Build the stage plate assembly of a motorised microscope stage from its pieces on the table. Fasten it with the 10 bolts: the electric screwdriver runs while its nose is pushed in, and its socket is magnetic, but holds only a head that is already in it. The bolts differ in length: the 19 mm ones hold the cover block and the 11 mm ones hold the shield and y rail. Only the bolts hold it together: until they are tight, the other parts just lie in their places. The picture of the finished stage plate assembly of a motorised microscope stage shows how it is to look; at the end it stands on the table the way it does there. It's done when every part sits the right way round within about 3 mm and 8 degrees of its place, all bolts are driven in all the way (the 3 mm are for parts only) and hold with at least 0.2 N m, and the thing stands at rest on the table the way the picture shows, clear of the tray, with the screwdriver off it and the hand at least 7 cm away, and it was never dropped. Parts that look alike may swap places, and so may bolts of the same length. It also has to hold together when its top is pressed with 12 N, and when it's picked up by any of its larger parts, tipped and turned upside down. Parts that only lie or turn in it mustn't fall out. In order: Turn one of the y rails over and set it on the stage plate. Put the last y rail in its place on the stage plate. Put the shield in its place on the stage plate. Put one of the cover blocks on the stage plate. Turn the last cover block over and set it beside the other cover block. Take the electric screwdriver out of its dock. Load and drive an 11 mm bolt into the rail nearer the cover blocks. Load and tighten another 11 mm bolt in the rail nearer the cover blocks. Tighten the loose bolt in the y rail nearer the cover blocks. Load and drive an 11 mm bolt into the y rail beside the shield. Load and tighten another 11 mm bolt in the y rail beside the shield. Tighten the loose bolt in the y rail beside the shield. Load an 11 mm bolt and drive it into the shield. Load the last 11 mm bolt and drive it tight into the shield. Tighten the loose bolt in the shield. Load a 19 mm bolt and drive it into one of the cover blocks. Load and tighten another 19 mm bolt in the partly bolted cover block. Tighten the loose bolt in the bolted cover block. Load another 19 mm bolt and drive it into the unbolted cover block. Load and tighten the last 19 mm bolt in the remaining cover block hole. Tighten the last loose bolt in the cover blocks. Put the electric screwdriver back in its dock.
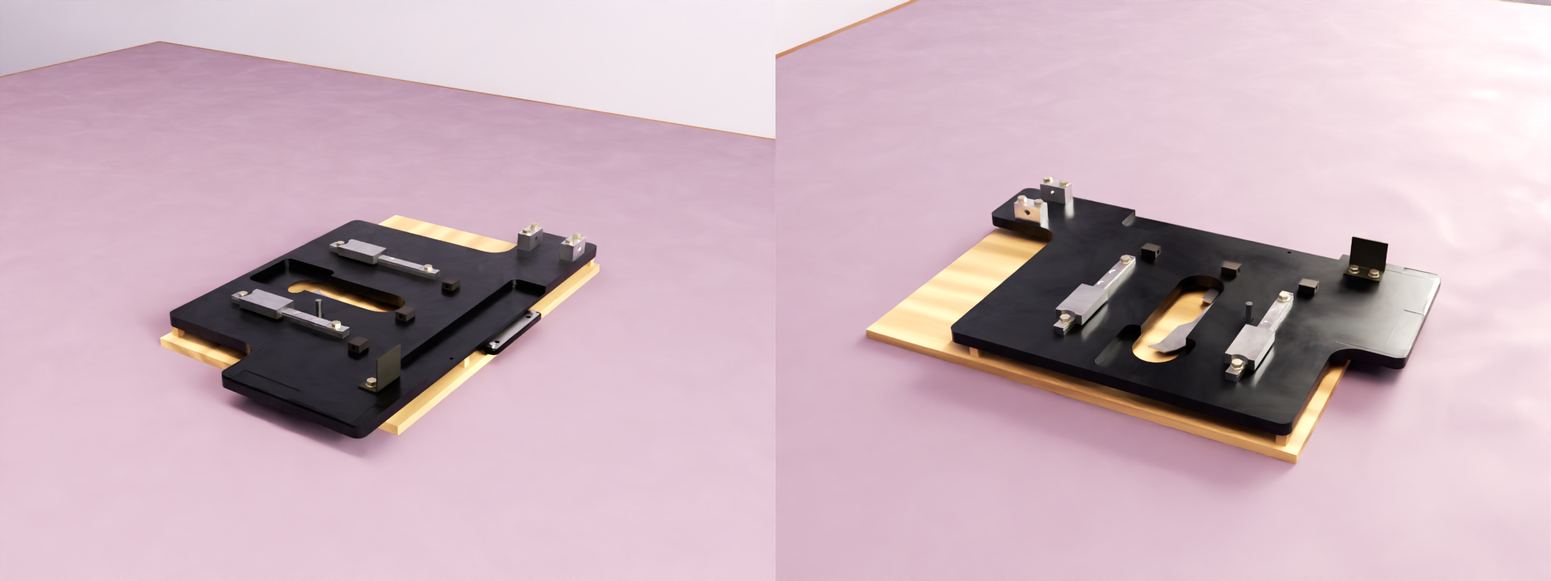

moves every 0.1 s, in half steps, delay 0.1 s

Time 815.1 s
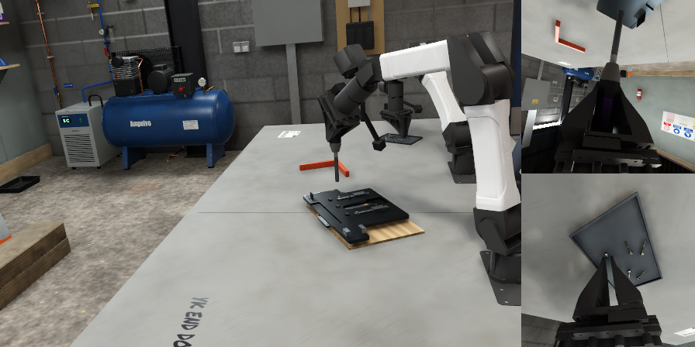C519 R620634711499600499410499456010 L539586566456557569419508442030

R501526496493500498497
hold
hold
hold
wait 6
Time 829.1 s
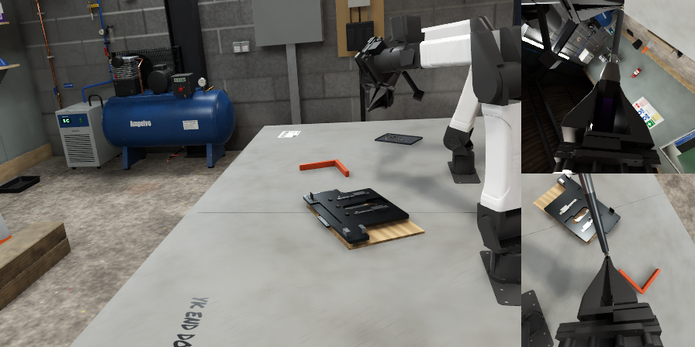C519 R567581607448568448418477552002 L565550586448511585438563453030

R500476485492496509500
R499476484492496509500 L501430498
R500476485492496509500 L501434498522502504500
R500476485 L501438498
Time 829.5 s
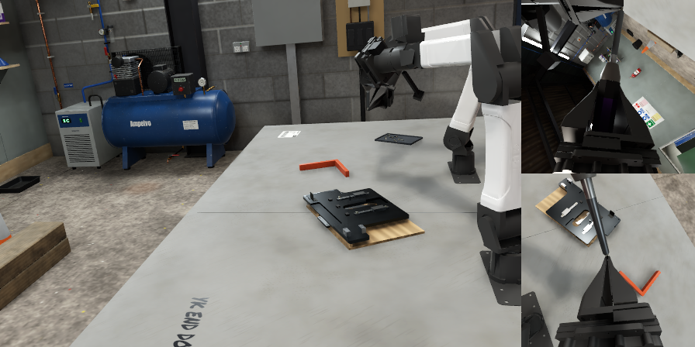C519 R567580607448566447418477552002 L565551586448511585438563453030

R500474485492496509500 L504444499520502502500
L504446501
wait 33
R499468482489494512500 L505462503513504502500
R499458477486492515500 L509484508506506500500
R504424459472488525500 L524546511488512493500
R512382436455480539500 L545620511466520485500
R509400445462484532500 L538592507476516489500
R503448468480492518500 L515516500499506496500
R501472481491496511505 L505478496511502501500
R498484488494498508500 L503460495515502502500
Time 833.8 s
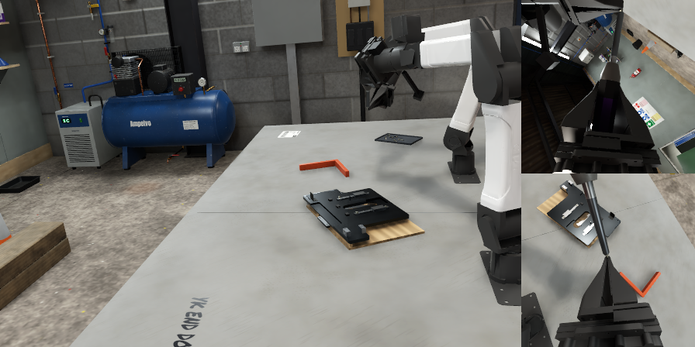C519 R567579606447565445418477552001 L566551587449511585438563454030

R499486490496498507500 L503458497516502504500
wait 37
R500488492497498505500 L505454496518502503500
R499498498501500502500 L503440495520500504500
R499508502503502497500 L502432493525500505500
R500516508507502496500
R501520510508504493500 L502432493
hold
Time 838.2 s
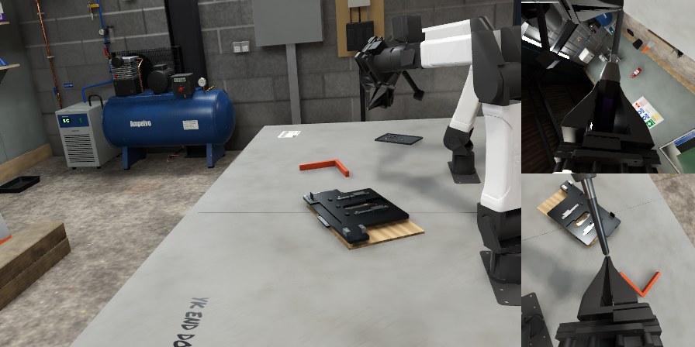C519 R567580606447566446418477552002 L565550586448511585438563454030

R501518510 L504432493
hold
hold
hold
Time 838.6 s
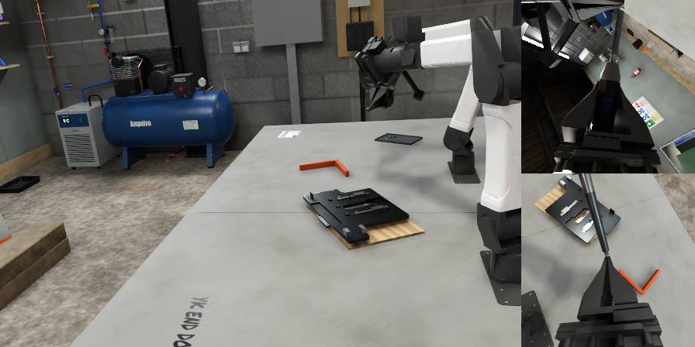C519 R567581607448568448418477552002 L565550586448510585438563454030

R501510504
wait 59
R499498498500500500500 L502430493
R500484492493498506500
R498476488492496509500
R498472486490496509500 L502430493
R500470485491496511500 L503434495
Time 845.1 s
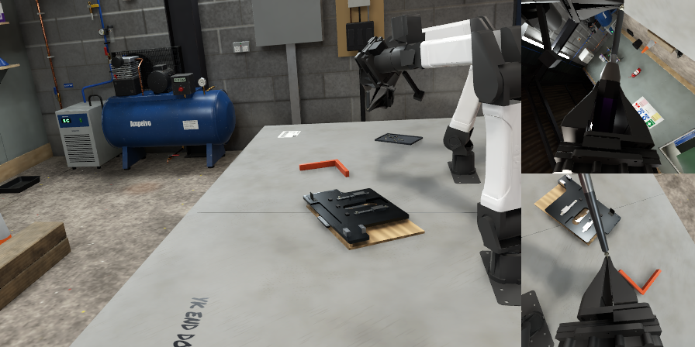C519 R567581607448568448418477552002 L565550586448511584438563454030

R500472485490496509500 L503438495522502504500
R500474487492496509500 L503442497520502504500
R500474487492496509500 L506446498
L506448498520502502500
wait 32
R498484494495498506500 L503442497520502504500
R498498501500500500500 L502434493523500506500
R498508507505502496500 L502430493
R499516511508502493500
R500518513
